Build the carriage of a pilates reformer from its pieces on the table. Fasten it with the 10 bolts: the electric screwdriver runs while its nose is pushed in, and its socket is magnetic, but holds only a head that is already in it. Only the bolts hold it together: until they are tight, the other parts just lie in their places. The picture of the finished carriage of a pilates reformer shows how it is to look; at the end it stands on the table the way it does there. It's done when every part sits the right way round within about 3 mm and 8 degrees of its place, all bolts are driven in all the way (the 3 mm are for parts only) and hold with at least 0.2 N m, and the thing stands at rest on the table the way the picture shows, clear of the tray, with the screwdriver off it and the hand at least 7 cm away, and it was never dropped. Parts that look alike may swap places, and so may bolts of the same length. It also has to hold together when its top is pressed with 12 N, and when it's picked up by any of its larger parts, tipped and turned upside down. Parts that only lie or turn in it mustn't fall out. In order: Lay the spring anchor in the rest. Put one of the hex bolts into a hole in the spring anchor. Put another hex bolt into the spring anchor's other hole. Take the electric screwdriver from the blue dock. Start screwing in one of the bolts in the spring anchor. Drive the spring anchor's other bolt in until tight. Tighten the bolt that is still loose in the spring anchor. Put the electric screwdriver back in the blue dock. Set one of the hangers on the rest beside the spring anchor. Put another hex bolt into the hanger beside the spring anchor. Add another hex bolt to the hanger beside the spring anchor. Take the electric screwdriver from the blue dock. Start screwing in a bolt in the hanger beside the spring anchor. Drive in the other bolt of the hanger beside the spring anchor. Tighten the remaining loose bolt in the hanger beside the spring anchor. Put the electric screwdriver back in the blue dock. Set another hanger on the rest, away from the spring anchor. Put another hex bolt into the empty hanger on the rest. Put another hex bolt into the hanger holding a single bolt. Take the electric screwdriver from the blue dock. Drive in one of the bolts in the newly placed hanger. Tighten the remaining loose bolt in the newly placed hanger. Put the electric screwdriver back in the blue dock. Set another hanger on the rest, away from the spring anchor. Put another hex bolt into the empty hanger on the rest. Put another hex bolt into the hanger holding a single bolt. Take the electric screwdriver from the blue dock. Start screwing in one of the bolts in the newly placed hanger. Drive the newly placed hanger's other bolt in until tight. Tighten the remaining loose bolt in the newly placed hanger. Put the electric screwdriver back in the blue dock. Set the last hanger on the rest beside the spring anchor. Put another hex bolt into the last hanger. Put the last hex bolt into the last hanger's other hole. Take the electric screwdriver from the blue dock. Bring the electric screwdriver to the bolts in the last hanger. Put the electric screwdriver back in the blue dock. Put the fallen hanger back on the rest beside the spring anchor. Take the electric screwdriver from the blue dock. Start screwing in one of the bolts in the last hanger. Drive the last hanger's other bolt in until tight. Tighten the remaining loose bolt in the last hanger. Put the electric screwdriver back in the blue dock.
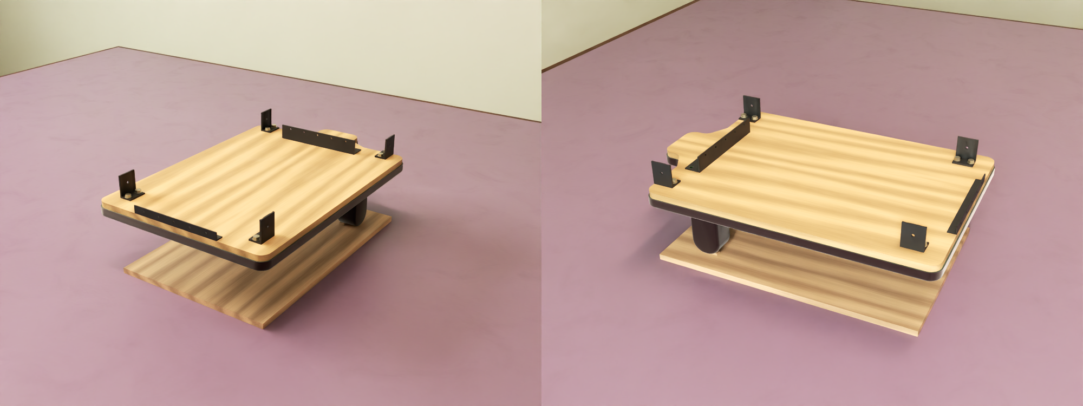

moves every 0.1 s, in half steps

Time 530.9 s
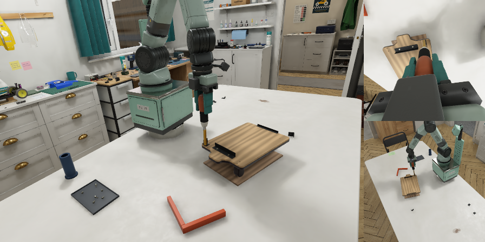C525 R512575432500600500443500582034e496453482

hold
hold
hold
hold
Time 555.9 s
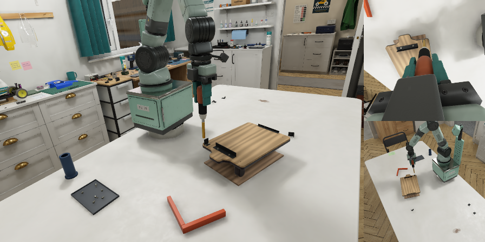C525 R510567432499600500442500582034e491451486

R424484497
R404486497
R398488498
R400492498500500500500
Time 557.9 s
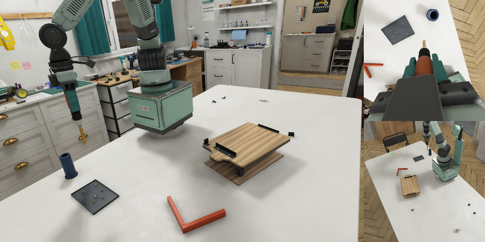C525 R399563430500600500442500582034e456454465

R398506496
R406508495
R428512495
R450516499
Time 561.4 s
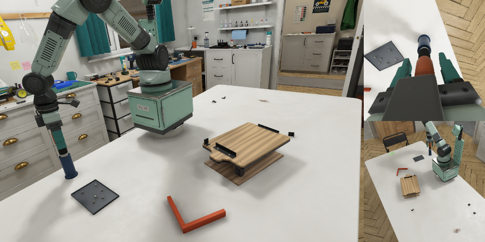C525 R379596430500600500443500582062e432476445

Re491496509
hold
hold
hold
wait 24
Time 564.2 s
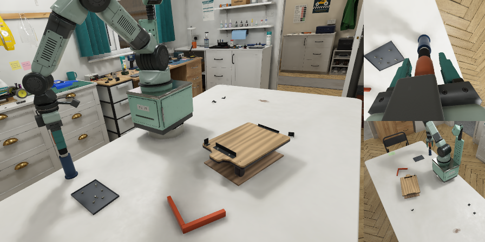C525 R379596430500600500443500582062e431475446

R500486500
R500466500
R502440498
R502420498
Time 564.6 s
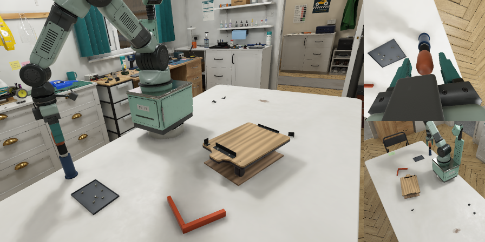C525 R380589430500600500443500582062e434472449

R516422500500496500500
R538444500500490500500
R568464499500484500500
R591478497500478500500
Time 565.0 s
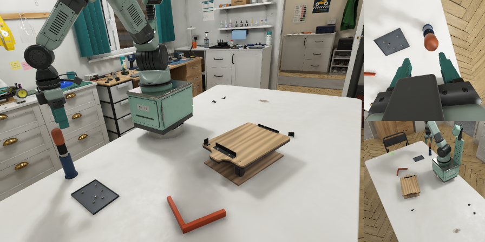C525 R390575429499600499436500577062e443463455

R607488496500474500500
R611496497500472498500
R609502498502472498500
R608504500502472500500
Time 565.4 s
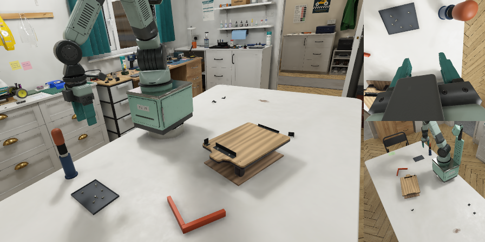C525 R413575428500600500422500562062e454456462

R606506500500472500500
R606506500500472498500
R608504500500472498500
R610504501500472500500
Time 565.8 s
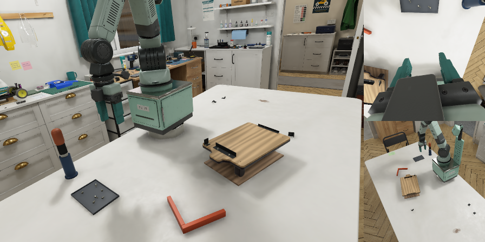C525 R436576428500600500410500545062e463453468

R610506501500472500500
R604508502500472498500
R606510504500470498500
R610510509500470500500
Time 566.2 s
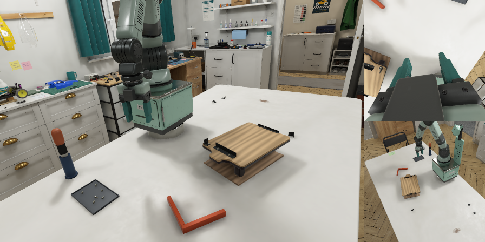C525 R459578428500600500403500524062e471451471

R609512512500470500500
R607514514500472498500
R605516514500472498500
R605516514500470500500
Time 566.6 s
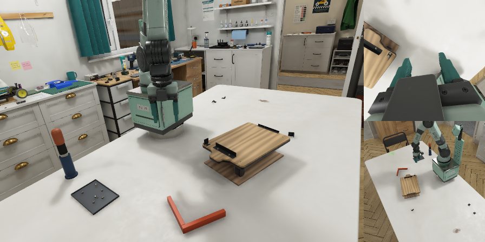C525 R481581431500600500400500503062e480452473

R605518516500470500500
R609518516500470498500
R607516518500470498500
R607516520500468498500
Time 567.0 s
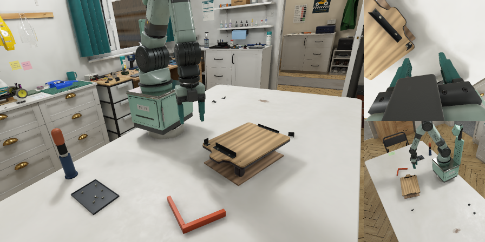C525 R501584433500600500401500484062e490455473

R605516520500468500500
R602518522500470500500
R604518524500470498500
R604518526500468498500
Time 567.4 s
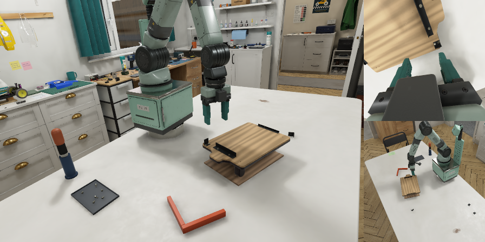C525 R526588438500600500409500459062e502459474

R602518526500470500500
R604520528500470500500
R606520530500468498500
R604518530500468498500
